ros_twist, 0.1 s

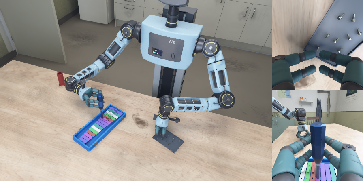R 465 -228 157, 17 98 -6, 99 -17 0, 22, tips 19 -19 130, 19 20 131, -19 20 131, -19 -19 130. L 396 106 9, 2 -7 -100, 96 29 0, 5, tips 19 11 109, 19 -11 109, -19 -11 109, -19 11 109. Base. Camera 1144 276 987, -68 -29 -67, -42 91 3

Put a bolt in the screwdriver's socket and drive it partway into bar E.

right_twist: {linear: {x: -0.001, y: -0.003, z: -0.013}, angular: {x: 0.00, y: 0.00, z: 0.00}}
right_gripper: {position: 0.008}
right_thumb: {thumb_x: 0.000, thumb_y: 0.000, thumb_z: 0.000}
right_index: {index_x: 0.000, index_y: 0.000, index_z: 0.000}
right_middle: {middle_x: 0.000, middle_y: 0.000, middle_z: 0.000}
right_ring: {ring_x: 0.000, ring_y: 0.000, ring_z: 0.000}
left_twist: {linear: {x: 0.000, y: 0.000, z: 0.000}, angular: {x: 0.00, y: 0.00, z: 0.00}}
left_gripper: {position: 0.005}
left_thumb: {thumb_x: 0.000, thumb_y: 0.000, thumb_z: 0.000}
left_index: {index_x: 0.000, index_y: 0.000, index_z: 0.000}
left_middle: {middle_x: 0.000, middle_y: 0.000, middle_z: 0.000}
left_ring: {ring_x: 0.000, ring_y: 0.000, ring_z: 0.000}
cmd_vel: {linear: {x: 0.000, y: 0.000}, angular: {z: 0.00}}
